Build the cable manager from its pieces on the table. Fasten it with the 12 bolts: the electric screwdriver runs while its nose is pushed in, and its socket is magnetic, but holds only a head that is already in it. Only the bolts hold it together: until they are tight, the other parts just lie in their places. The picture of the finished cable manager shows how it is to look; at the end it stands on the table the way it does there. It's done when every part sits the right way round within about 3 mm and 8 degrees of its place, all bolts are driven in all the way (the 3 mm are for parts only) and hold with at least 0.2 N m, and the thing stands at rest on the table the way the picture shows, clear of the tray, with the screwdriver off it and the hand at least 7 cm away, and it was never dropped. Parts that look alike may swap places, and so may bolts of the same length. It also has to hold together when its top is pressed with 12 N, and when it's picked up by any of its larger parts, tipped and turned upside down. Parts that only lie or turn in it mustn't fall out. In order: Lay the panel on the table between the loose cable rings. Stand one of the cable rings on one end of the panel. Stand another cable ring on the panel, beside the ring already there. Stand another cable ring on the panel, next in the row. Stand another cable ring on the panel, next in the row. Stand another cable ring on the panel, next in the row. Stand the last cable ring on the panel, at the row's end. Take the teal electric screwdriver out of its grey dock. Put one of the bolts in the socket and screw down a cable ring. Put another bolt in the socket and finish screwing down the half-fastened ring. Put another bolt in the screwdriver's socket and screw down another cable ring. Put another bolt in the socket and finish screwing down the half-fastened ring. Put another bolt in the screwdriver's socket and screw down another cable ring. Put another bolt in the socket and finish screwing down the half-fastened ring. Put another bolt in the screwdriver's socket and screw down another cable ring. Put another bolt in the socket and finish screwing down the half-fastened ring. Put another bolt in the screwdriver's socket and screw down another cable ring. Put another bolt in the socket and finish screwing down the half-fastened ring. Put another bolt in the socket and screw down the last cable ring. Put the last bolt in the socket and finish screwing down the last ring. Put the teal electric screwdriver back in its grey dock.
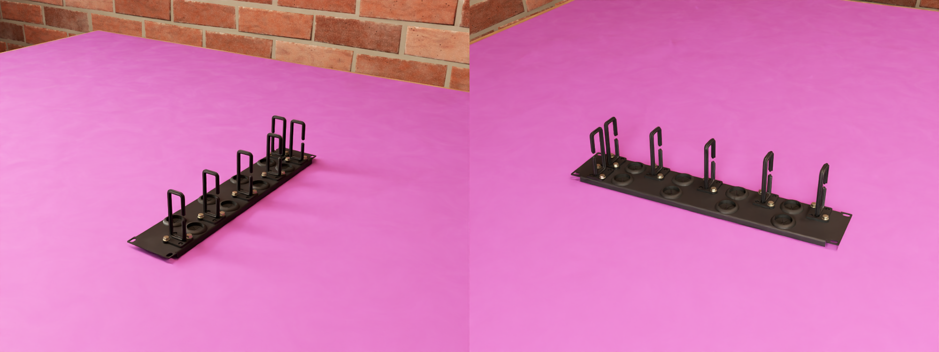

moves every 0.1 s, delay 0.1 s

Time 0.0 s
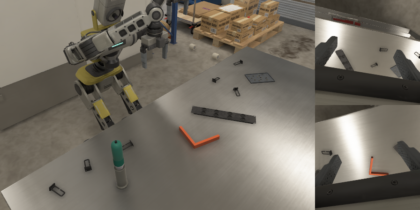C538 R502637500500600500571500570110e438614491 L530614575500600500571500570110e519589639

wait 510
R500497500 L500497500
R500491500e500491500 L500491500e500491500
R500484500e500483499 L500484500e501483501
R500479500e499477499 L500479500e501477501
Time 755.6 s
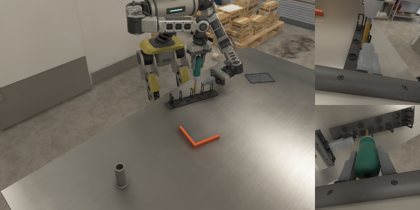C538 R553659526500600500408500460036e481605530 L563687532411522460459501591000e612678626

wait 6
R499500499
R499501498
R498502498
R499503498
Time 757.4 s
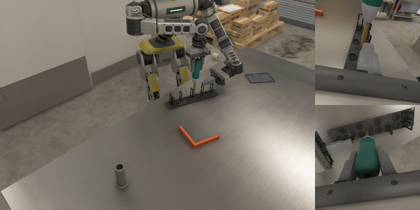C538 R552662525500600500409500460036e480607530 L563687532411522460459501591000e612678626

R500501500
hold
R500500499
hold
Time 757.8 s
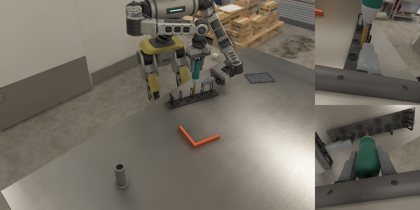C538 R552663525500600500409500460036e480607530 L563687532411522460459501591000e612678626

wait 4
R500501500
R500503500499500501500
R500504500
R500505499
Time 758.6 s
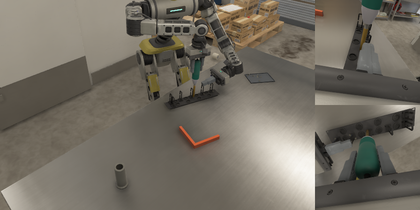C538 R552663525500600500408500460036e480607530 L563687532411522460459501591000e612678626

R500506499
R501507499
R500507500
R500507500
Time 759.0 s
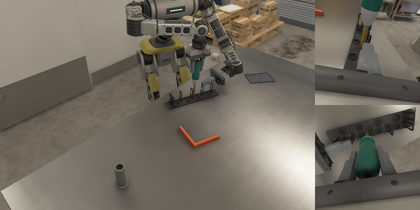C538 R552664525500600499409499460036e481608530 L563687532411522460459501591000e612678626

hold
hold
hold
hold
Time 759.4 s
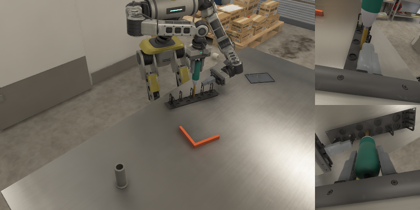C538 R553664525499600499408499460036e481608530 L563687532411522460459501591000e612678626

hold
hold
hold
hold
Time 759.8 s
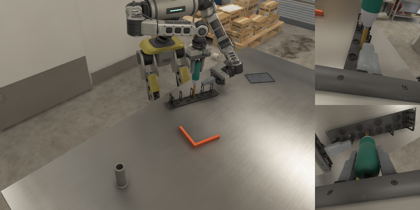C538 R553664525499600499408499460036e481608530 L563687532411522460459501591000e612678626

R499505499
hold
hold
R500505499
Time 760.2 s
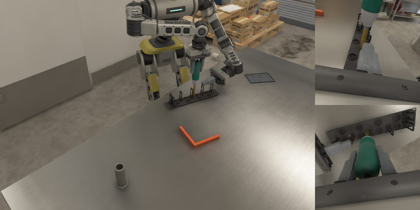C538 R552664525500600499408499460036e481608530 L563687532411522460459501591000e612678626

hold
hold
R500504499
hold
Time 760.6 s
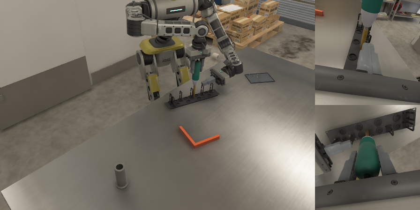C538 R552664525500600499408499460036e481608530 L563687532411522460459501591000e612678626

hold
hold
hold
hold
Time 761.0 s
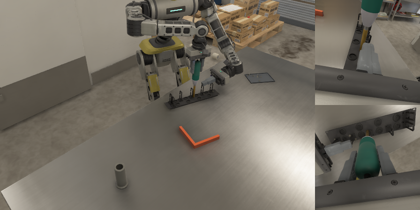C538 R552664525499600499408499460036e481608530 L563687532411522460459501591000e612678626

hold
hold
hold
hold
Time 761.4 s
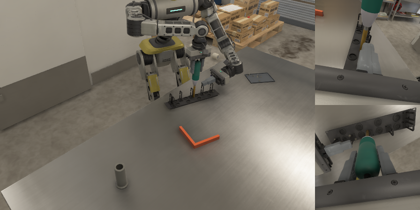C538 R552664525499600499408499460036e481608530 L563687532411522460459501591000e612678626

hold
hold
hold
hold
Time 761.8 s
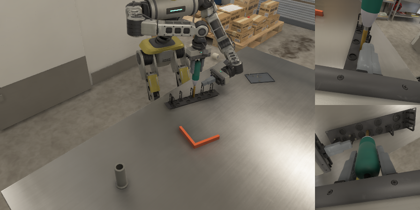C538 R552664525499600499408499460036e481608530 L563687532411522460459501591000e612678626

hold
hold
hold
R500504499
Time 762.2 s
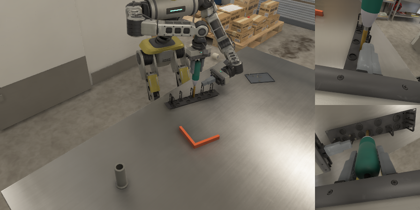C538 R552664525499600499409499459036e481608530 L563687532411522460459501591000e612678626

hold
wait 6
R500504500
hold
hold
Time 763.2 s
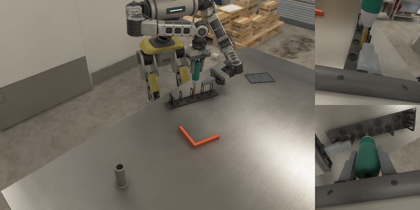C538 R552665525499600499408499460036e481608530 L563687532411522460459501591000e612678626

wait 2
R500502499
R500500499
R500499499
R500498499
hold
